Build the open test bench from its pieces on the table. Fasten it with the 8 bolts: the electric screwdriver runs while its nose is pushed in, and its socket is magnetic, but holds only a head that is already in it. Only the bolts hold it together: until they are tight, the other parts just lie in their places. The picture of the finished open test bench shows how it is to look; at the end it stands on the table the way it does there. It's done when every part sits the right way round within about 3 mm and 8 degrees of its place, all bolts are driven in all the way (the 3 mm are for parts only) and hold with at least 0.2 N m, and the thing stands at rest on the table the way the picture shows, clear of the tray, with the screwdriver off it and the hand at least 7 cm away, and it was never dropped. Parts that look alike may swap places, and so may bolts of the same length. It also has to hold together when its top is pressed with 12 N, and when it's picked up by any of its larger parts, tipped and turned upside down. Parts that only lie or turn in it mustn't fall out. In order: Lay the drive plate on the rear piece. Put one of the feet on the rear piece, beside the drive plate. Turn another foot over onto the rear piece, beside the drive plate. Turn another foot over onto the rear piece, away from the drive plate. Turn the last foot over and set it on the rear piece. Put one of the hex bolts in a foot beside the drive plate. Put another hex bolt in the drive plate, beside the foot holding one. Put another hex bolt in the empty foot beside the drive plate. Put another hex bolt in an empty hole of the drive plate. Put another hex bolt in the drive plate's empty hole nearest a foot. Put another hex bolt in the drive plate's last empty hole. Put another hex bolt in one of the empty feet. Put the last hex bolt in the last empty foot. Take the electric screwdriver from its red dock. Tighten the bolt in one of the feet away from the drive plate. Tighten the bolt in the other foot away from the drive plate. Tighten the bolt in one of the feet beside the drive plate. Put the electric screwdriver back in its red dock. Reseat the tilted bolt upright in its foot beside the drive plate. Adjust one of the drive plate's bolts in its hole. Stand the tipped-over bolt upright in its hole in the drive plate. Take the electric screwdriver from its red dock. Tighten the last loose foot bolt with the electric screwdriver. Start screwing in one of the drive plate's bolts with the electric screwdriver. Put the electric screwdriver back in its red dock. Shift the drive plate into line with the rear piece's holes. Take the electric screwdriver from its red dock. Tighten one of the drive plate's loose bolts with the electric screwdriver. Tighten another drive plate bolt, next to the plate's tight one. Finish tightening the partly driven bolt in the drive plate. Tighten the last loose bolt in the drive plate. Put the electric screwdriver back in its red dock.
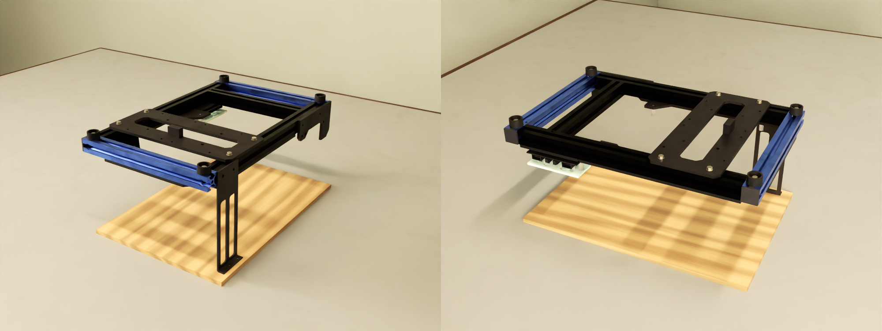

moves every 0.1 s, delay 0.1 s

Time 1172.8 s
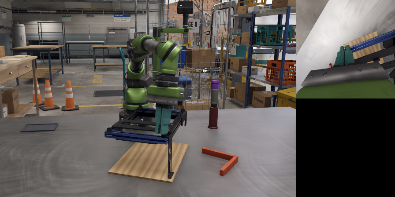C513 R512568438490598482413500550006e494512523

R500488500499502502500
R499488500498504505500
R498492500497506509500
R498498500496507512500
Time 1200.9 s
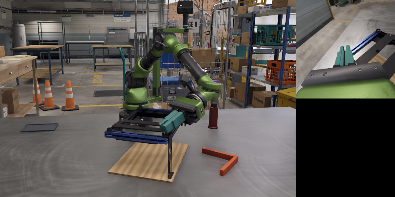C513 R514566442430539440435500576006e519507535

hold
hold
hold
hold
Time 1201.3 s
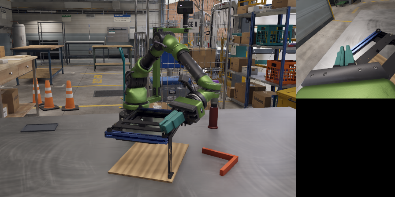C513 R514566442430539440435500576006e518507534

hold
hold
hold
hold
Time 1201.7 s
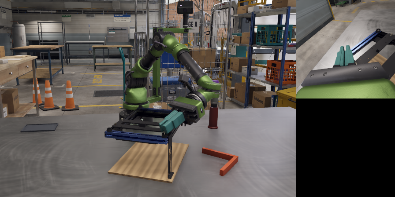C513 R514566442430539440435500576006e518507534

hold
hold
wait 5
R500499501
R500497500
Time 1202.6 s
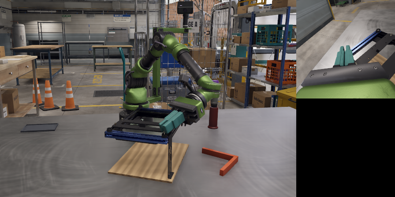C513 R514566442430539440435500576006e518507534

R500493499
R501491497
R504493493
R507496490
